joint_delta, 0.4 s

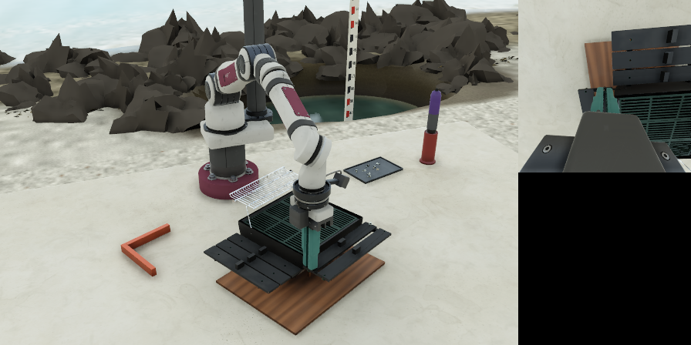R joints -4 56 57 -22 79 53, 533 35 104, 0 0 -100, -95 -32 0, 5. Camera 1349 -300 773, -85 24 -47, 29 96 -3

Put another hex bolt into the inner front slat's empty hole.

R500504496499500988495
